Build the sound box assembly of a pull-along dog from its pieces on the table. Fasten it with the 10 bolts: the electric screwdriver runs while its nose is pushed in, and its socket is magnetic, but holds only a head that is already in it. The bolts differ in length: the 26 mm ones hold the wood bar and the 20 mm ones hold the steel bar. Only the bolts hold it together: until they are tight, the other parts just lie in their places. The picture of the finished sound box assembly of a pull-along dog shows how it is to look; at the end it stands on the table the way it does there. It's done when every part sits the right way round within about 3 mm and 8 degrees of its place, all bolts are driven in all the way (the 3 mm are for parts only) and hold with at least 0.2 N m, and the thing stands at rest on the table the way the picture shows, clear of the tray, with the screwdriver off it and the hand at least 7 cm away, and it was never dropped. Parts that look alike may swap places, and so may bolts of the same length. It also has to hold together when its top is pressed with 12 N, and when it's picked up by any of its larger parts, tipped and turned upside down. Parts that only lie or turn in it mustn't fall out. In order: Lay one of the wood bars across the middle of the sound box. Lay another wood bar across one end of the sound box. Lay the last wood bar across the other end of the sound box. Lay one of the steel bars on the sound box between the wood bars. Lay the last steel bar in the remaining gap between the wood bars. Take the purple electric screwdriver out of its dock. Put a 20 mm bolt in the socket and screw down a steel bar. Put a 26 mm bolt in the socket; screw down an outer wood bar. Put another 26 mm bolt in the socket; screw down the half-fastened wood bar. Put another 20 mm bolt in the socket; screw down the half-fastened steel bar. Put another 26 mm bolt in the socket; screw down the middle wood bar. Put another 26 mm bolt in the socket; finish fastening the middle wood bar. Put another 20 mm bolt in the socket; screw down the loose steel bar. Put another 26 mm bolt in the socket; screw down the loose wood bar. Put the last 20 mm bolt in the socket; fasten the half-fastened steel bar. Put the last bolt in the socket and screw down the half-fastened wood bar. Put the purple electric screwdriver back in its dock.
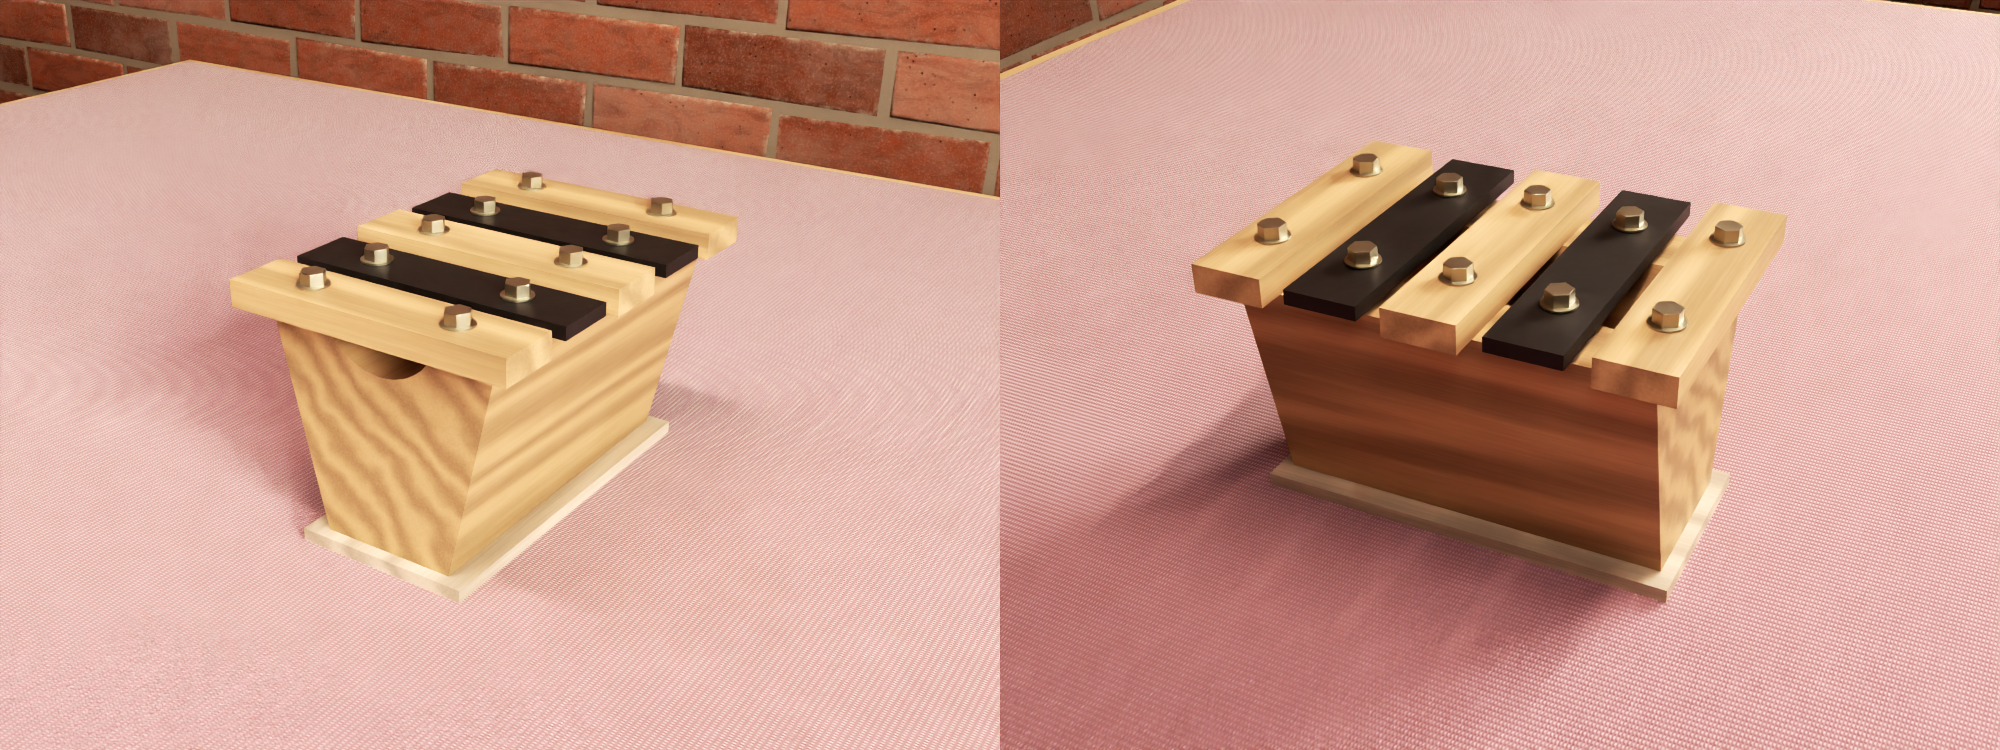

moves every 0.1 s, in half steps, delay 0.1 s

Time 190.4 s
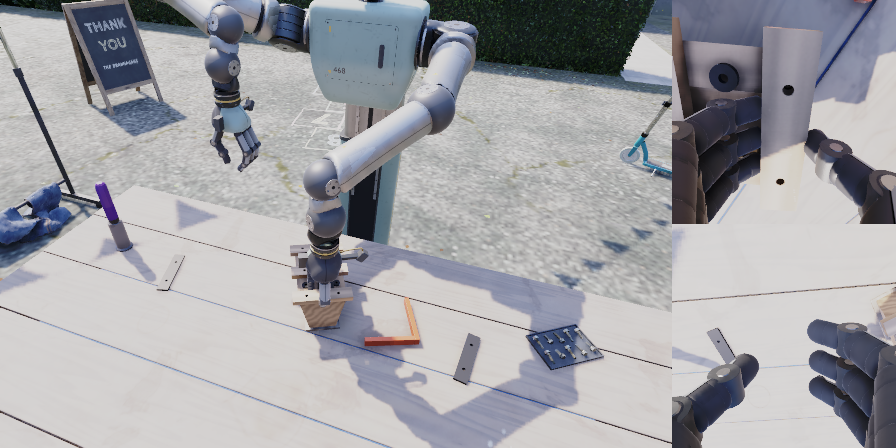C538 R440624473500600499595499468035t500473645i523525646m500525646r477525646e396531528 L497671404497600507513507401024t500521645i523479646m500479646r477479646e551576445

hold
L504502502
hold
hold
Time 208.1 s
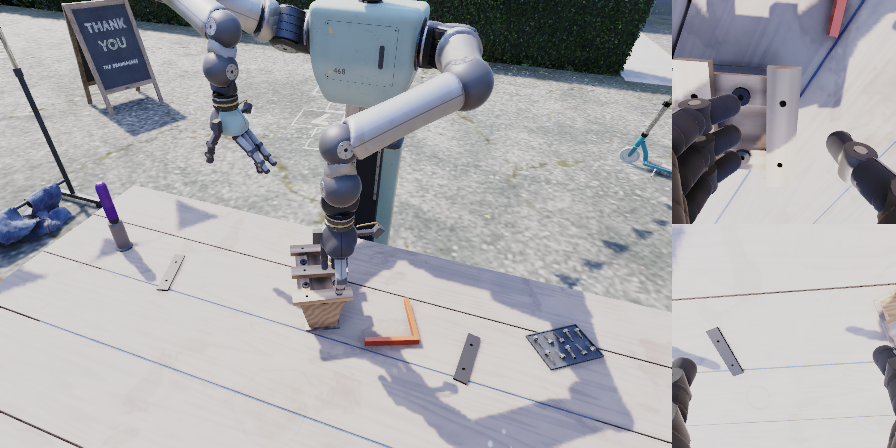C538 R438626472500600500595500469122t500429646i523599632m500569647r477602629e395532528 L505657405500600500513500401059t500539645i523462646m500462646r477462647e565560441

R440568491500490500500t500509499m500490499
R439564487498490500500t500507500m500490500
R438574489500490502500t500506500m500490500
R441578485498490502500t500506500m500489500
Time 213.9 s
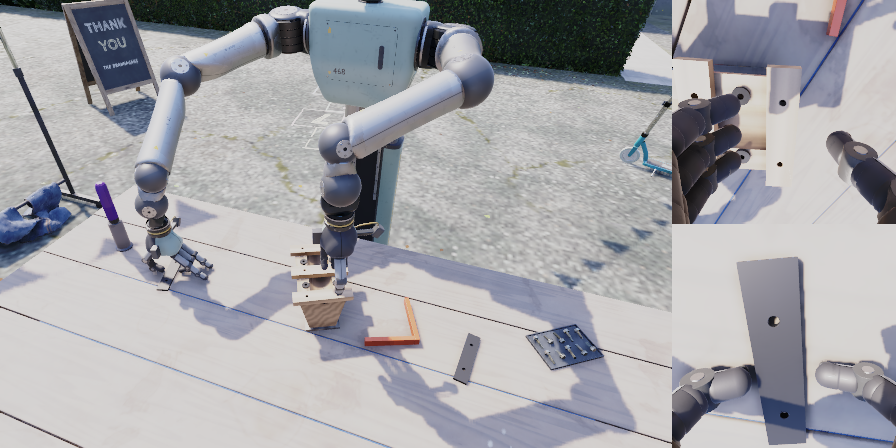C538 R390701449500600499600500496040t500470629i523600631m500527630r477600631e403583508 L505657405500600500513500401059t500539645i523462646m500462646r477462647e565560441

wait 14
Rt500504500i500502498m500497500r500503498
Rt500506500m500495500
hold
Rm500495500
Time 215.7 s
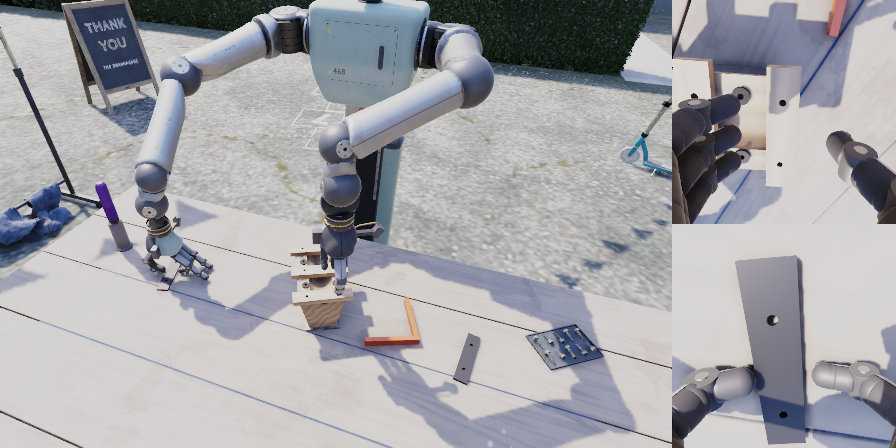C538 R390701449500600499600500496033t500474629i523600632m500524630r477602630e403583508 L505657405500600500513500401059t500539645i523462646m500462646r477462647e565560441

Rt500500501m500495500
Rt500497500m500495500
Rt500497500m500495500
Rm500495500
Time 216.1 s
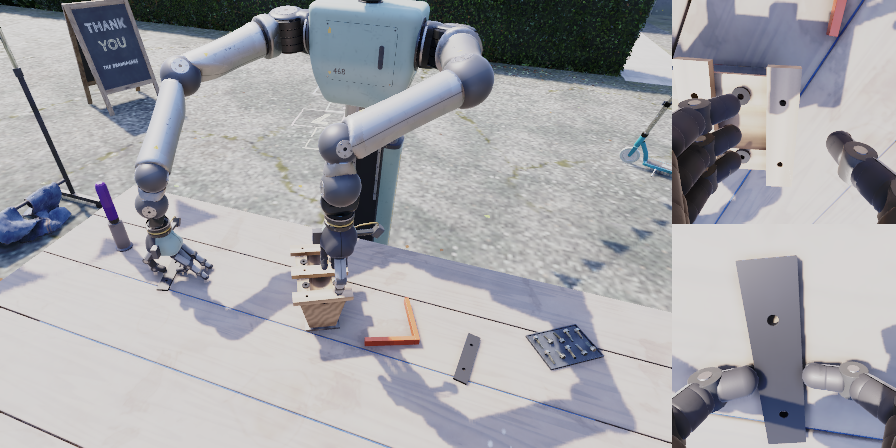C538 R390701449500600499600500496028t500474629i523600632m500519630r477603629e403583508 L505657405500600500513500401059t500539645i523462646m500462646r477462647e565560441

R502498502m500495501
Rt500505499m500497499r500499501
Rt500506498i500501499m500496497r500497503
Rt500507498m500495497r500496504
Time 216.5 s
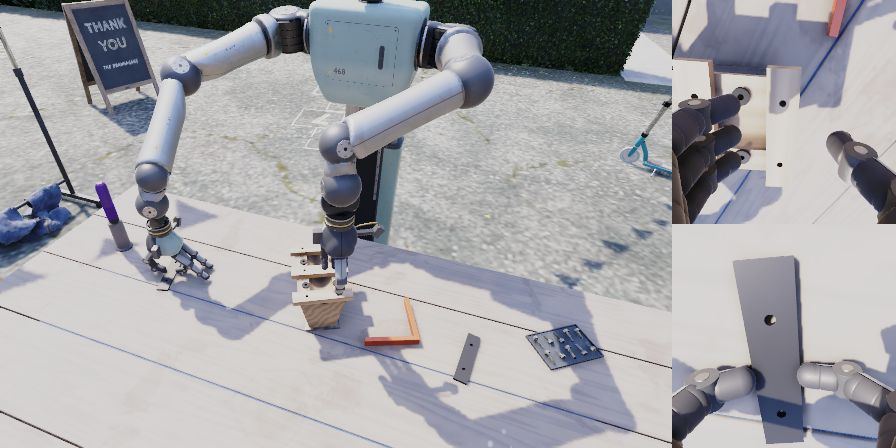C538 R390701449500600499600500497025t500474629i523600632m500516631r477602629e403583508 L505657405500600500513500401059t500539645i523462646m500462646r477462647e565560441

Rt500505499i500500499
Ri500501499r500499501
Ri500501499m500493498
hold
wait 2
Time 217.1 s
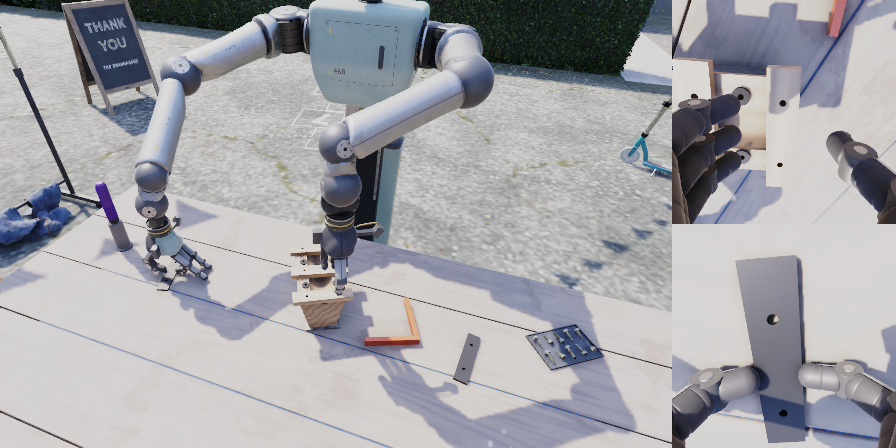C538 R390701449500600499600500496024t500475629i523597634m500517631r477600632e403583508 L505657405500600500513500401059t500539645i523462646m500462646r477462647e565560441

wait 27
R502498502 L512492501
R502492504 L524482497
R502482504 L542466492e528472499
R504470502t500505498 L559450489
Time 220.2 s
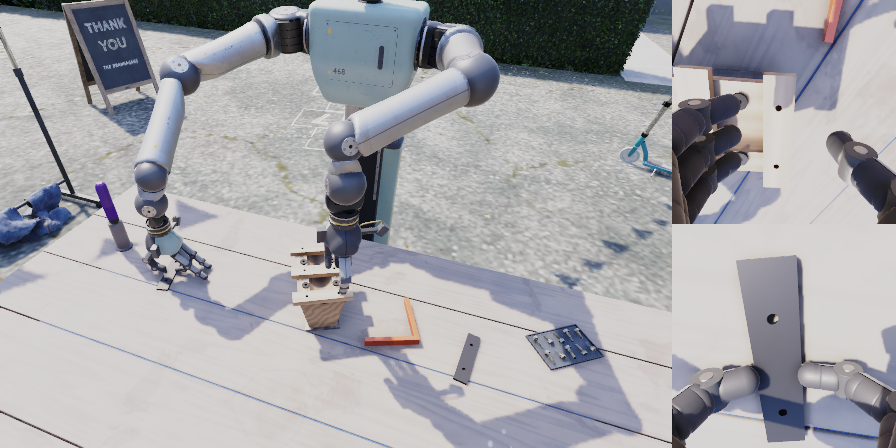C538 R390700449500600500600500496024t500475629i523596635m500517631r477600632e403582509 L508655404500600500513500401059t500539645i523462646m500462646r477462647e567559441

R510454498500498500500t500507497m500492496r500499501 L571438483e548454502
R518442497500494500500i500502498m500491495 L573436477500500500500
R530434495500488500500t500508497m500489495r500498501 L569442479e534452510
R544432498500480500500i500502498m500489494 L559452487
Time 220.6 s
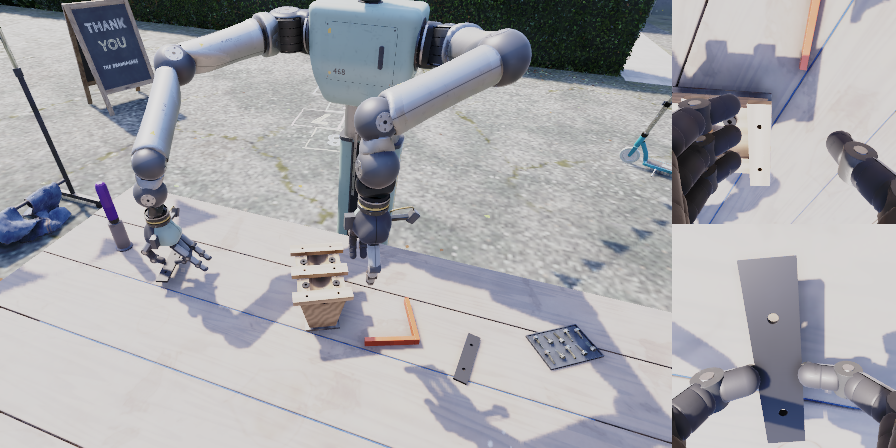C538 R392691448500600499600500500024t500475630i523595635m500517631r477599633e400577510 L522642399500600500513500401060t500539645i523462646m500462646r477462647e579549442

R556428494500474500500t500509496i500503498m500488494r500499501 L540464492
R564422491502468500500i500503498m500487493r500496503e509448486 L526478495
R570420491502466500500t500509495m500486492 L514490499
R574418493502464500500t500510495i500501499m500485492r500498502
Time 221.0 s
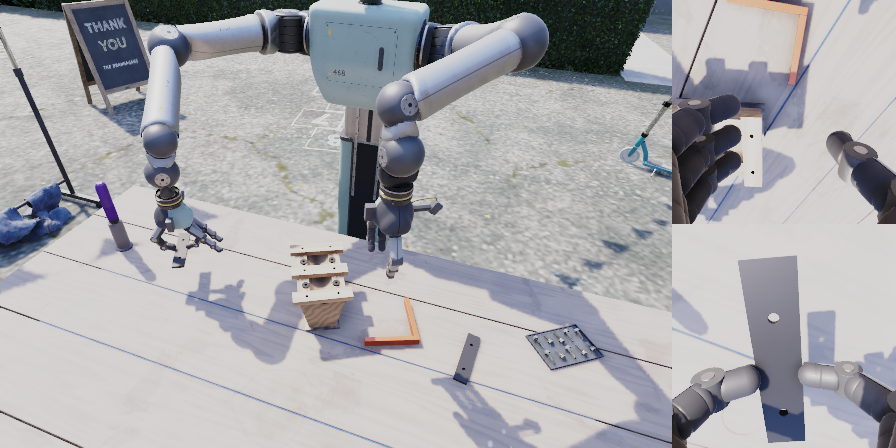C538 R404675446500600499598500521024t500476630i523596635m500517632r477595635e399566511 L530635397500600500513500401060t500539645i523462646m500462646r477462647e585543443

R576426495502464500500m500484491r500497502
R580436494500462500500t500511494r500498501
R584454492500460500500i500498501m500483490r500499501e529468469
R593470488502456500500t500512494i500497502m500482490r500498501
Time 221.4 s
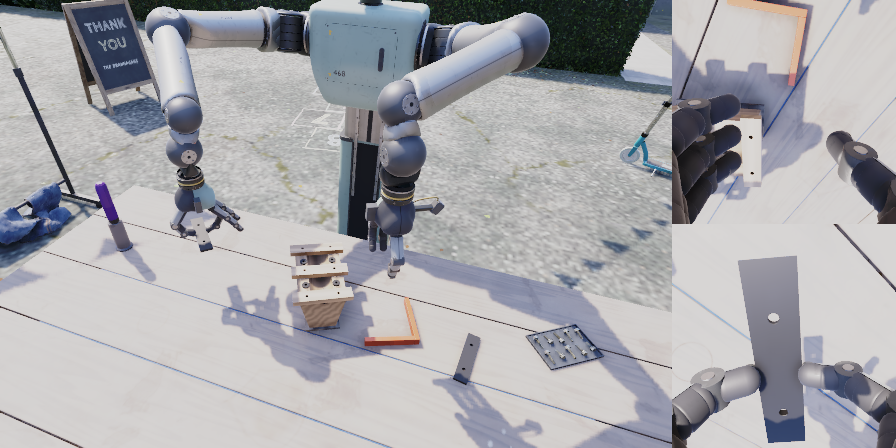C538 R421661445500600499588501547024t500476630i523596635m500517632r477592638e401556509 L530635397500600500513500401060t500539645i523462646m500462646r477462647e585543444

R601482486502452500500i500496503m500481489
R603490491502450498500t500513493i500495503r500499500
R605490491500450498500m500480488r500498501e554488456
R603492491500450500500t500514492i500497502r500497502
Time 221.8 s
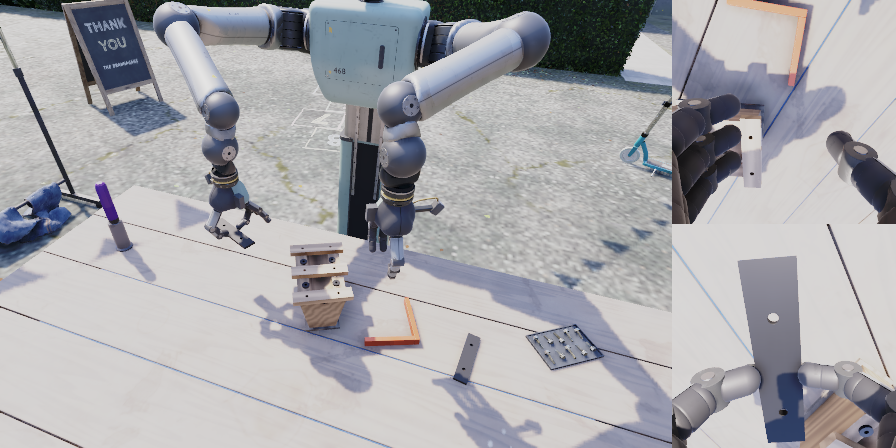C538 R443657442500600501565499576023t500476630i523590638m500517632r477590638e410552501 L530636397500600500513500401060t500539645i523462646m500462646r477462647e585542443

R603496491500450500500t500515492i500498501m500479487
R603502489500450498500i500497502m500478486r500497502
R600510492500450498500t500516491m500477486
R604510495500450500500i500498501m500477485r500498501
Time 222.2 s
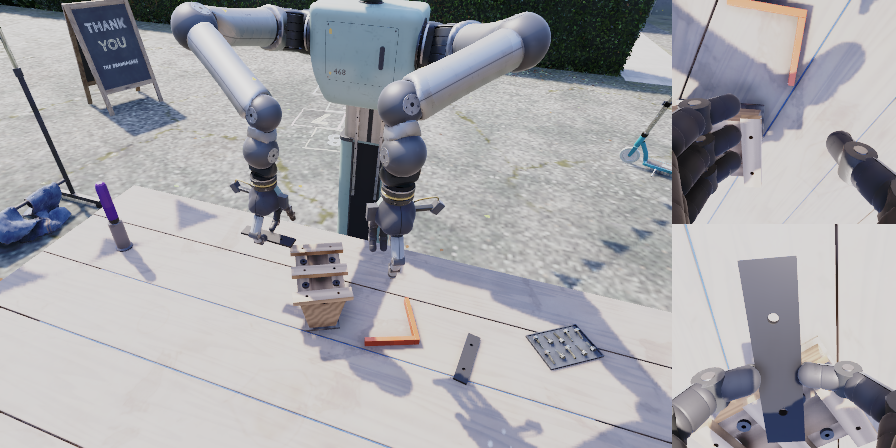C538 R465658439500600501532499595023t500476630i523587640m500517632r477587640e423550491 L530635397500600500513500401060t500539645i523462646m500462646r477462647e585542443

R600510494500454500500t500517490i500498501m500476485r500498501e582504462
R599512490500456498500i500498501m500476484r500498501
R580516492500462498500m500475483r500498501
R558520495500472500500t500518489i500498501m500474483
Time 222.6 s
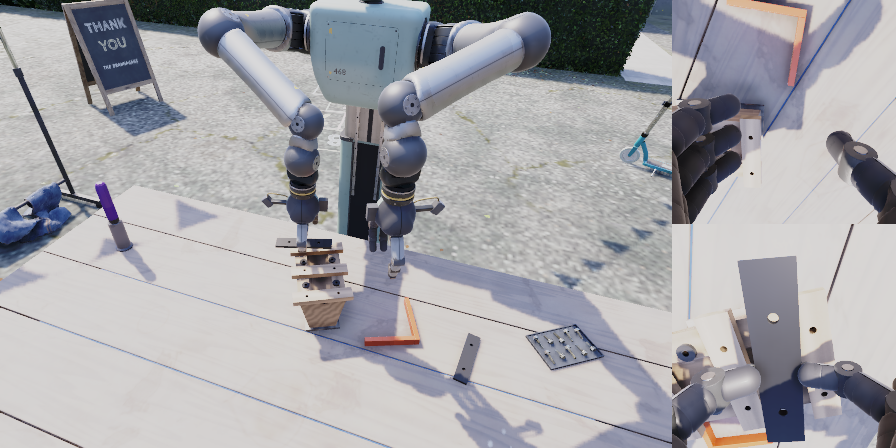C538 R487661437500600502498498600023t500476630i523585641m500517632r477585642e440551483 L530635397500600500513500401060t500539645i523462646m500462646r477462647e585542443

R530518497498484500500i500498501m500474482r500498501
R514518501498492498500t500519488i500498501m500473481r500498501
R504514504i500498501r500498501
R500508504t500520487i500498501m500472480r500498501
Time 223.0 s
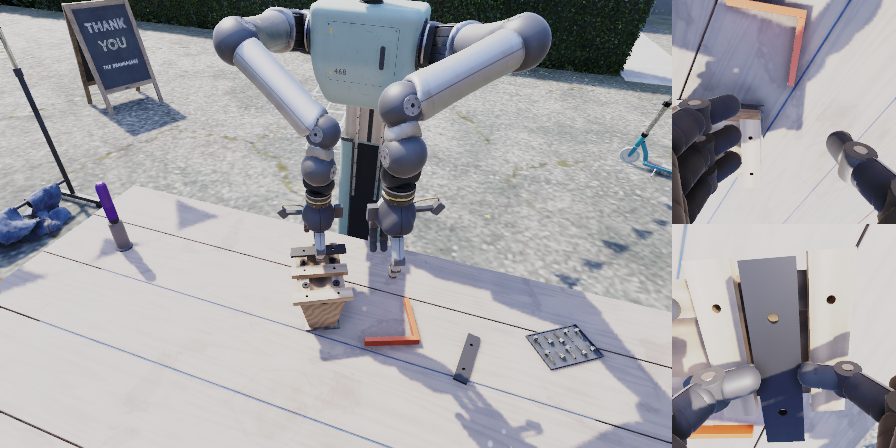C538 R494666436500600501486499599023t500476630i523583642m500516632r477583643e447554481 L530635397500600500513500401060t500539645i523462646m500462646r477462647e585542443

R498502502i500498501r500498501
Rt500521486i500498501m500471479r500498501
Ri500498501r500498501
Rt500522486i500498501m500470478r500498501
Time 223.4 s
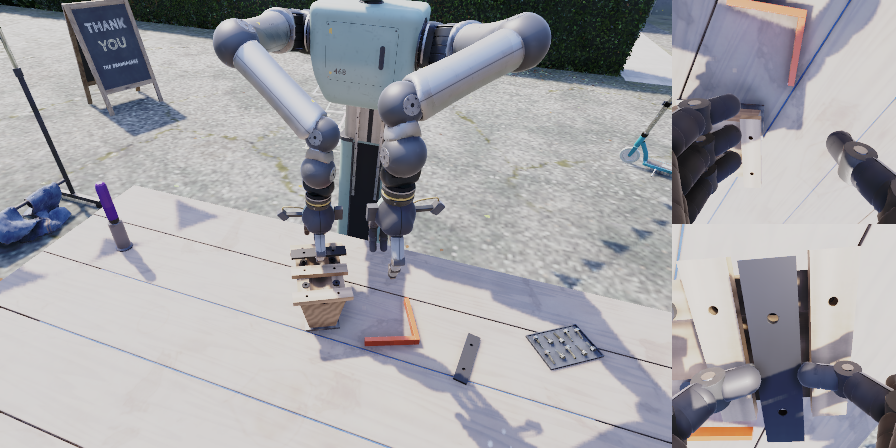C538 R494667436500600501487499599023t500476630i523581643m500516632r477581644e448555480 L530635397500600500513500401060t500539645i523462646m500462646r477462647e585542443

Rt500522485i500498501m500469477r500498501
Ri500498501r500498501
Ri500498501r500498501
hold
Rm500470478
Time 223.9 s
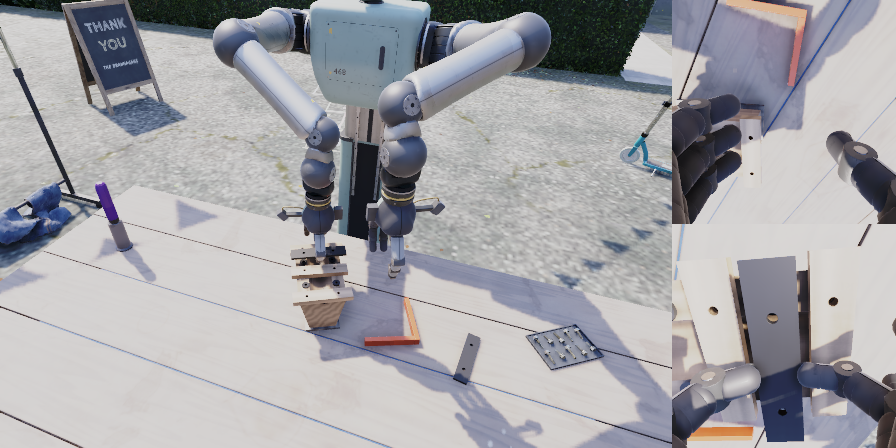C538 R494667436500600501487499599023t500476631i523579645m500516631r477579645e447555480 L530635397500600500513500401060t500539645i523462646m500462646r477462647e585542443

R500498502500498502500
hold
R500496504500500500500
hold
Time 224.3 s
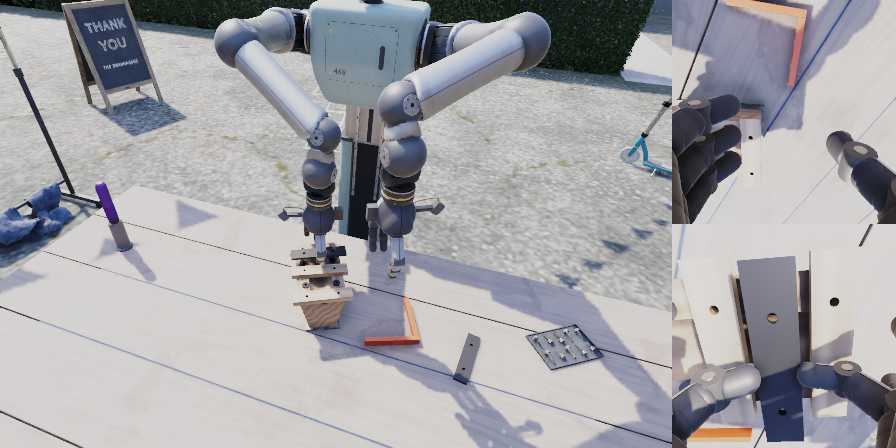C538 R494667436499600501486499599023t500476631i523578645m500516631r477578645e448555480 L530635397500600500513500401060t500539645i523462646m500462646r477462647e585542443

hold
R498498502
hold
hold
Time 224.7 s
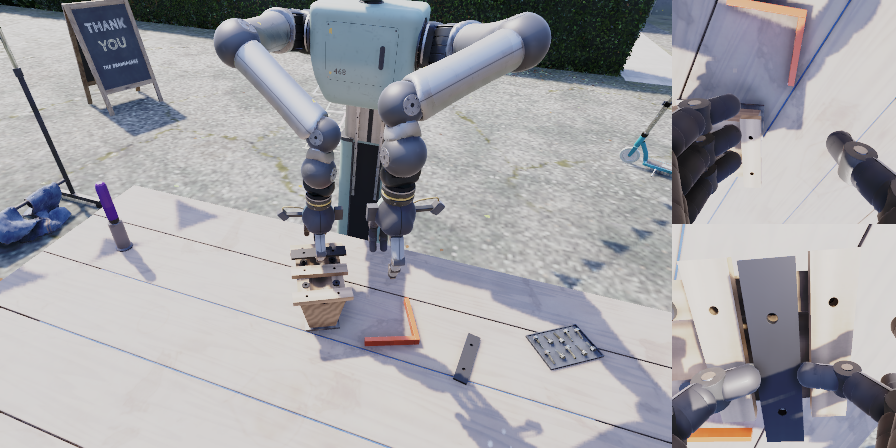C538 R494667436500600501486499599023t500476631i523578645m500516631r477578645e448555480 L530635397500600500513500401060t500539645i523462646m500462646r477462647e585542443

Rt500522484
hold
hold
R500498504
R500504504
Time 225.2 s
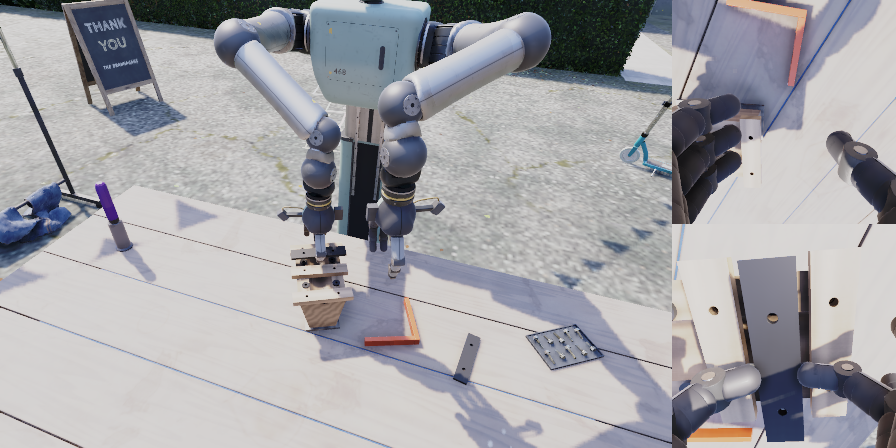C538 R494667436500600501486499599023t500476631i523578645m500516632r477578645e448555480 L530635397500600500513500401060t500539645i523462646m500462646r477462647e585542443

R500512502498500502500
R498514502498500504500
R498514502
R498508502t500522484
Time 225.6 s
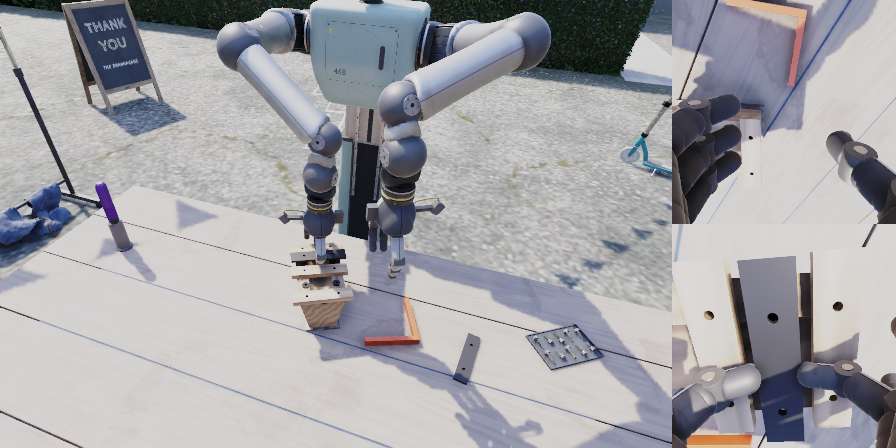C538 R494670436498600501486499599023t500476631i523578645m500516632r477578645e449557480 L530635397500600500513500401060t500539645i523462646m500462646r477462647e585542443

R498502502
hold
R500498504
Rm500470479
hold
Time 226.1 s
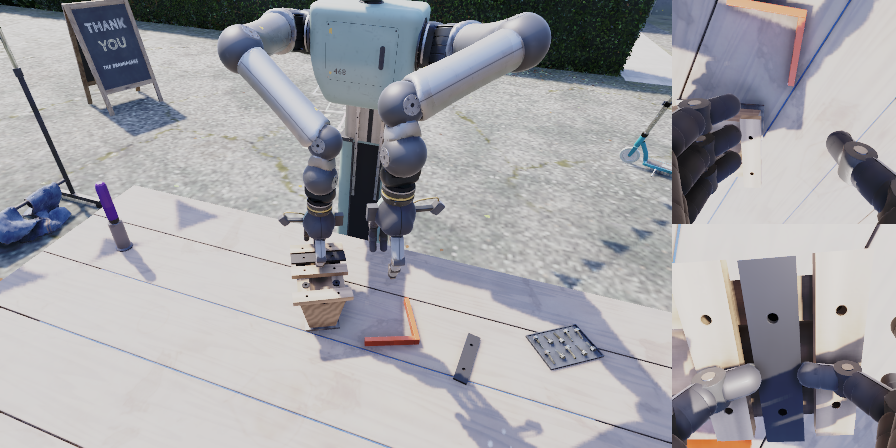C538 R493671436498600501486499599023t500476631i523578645m500516632r477578645e450558480 L530635397500600500513500401060t500539645i523462646m500462646r477462647e585542443

hold
Rm500469477
hold
Rm500468476
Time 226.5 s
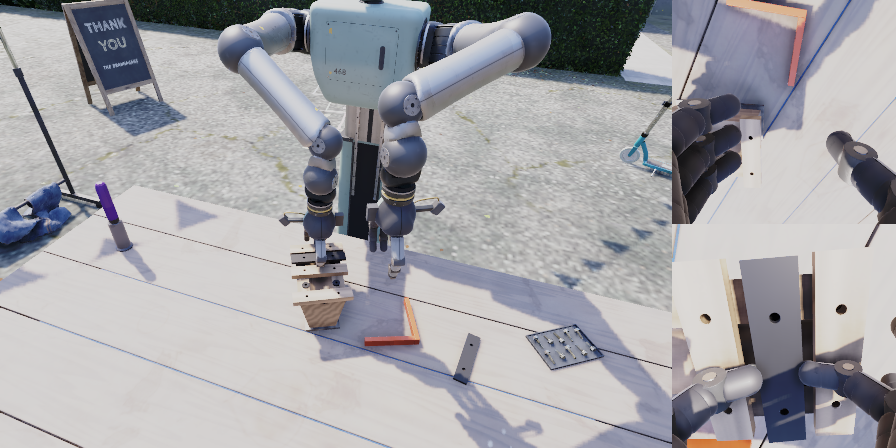C538 R494671436498600501486499599023t500477630i523578645m500517633r477578645e450558480 L530635397500600500513500401060t500539645i523462646m500462646r477462647e585542443

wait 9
R498498502500502500500m500468475
hold
R498498500
R498496502502500498500
hold
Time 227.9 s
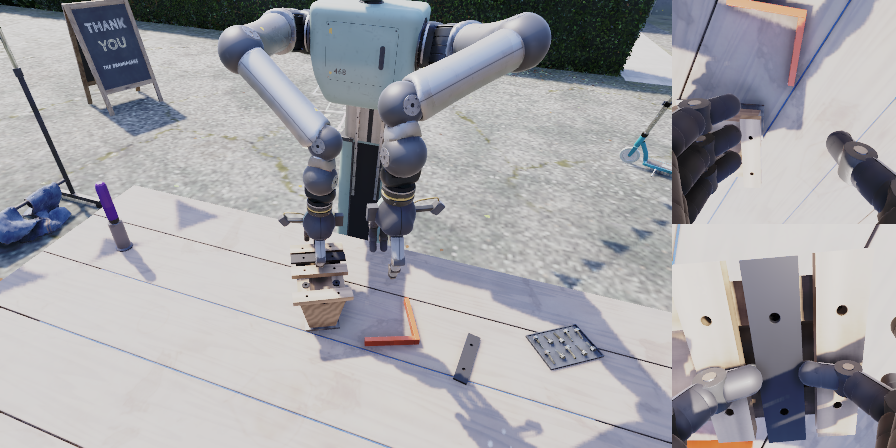C538 R493671435498600501487499599023t500477630i523578645m500517633r477578645e450558480 L530635397500600500513500401060t500539645i523462646m500462646r477462647e585542443

hold
Rt500521486
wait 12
R500498502t500511494m500481489
Rt500501500m500499500
Rt500499500m500501500
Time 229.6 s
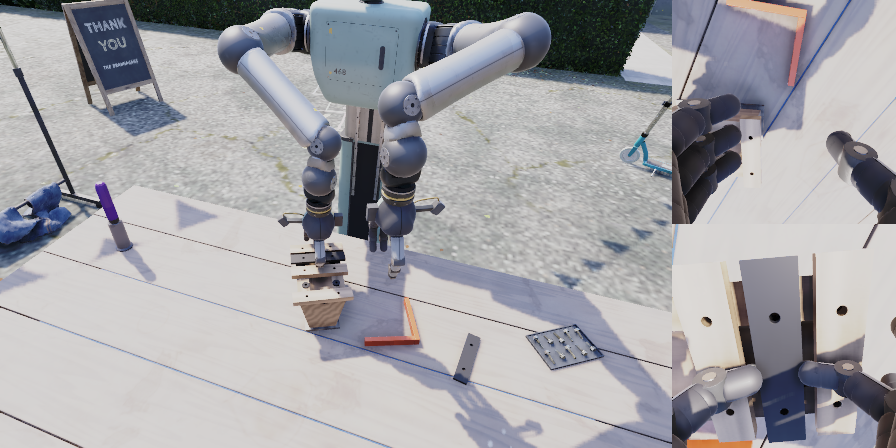C538 R493671435499600502487498599023t500477630i523578645m500517633r477578645e450559480 L530635397500600500513500401060t500539645i523462646m500462646r477462647e585542443

hold
Rt500498500i500504498m500503500r500504498
Rt500497500i500513493m500506499r500513493
Rt500495499i500514492m500508498r500516491
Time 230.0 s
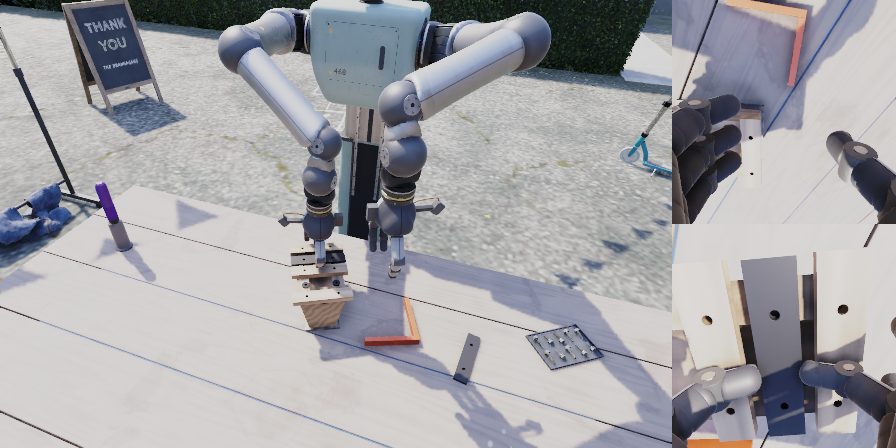C538 R493671435499600502487498599025t500476630i523579645m500518633r477579645e450558480 L530635397500600500513500401060t500539645i523462646m500462646r477462647e585542443

Ri500513492r500515490
Rt500498500i500512491r500512491
Ri500510492r500509493
Ri500507494
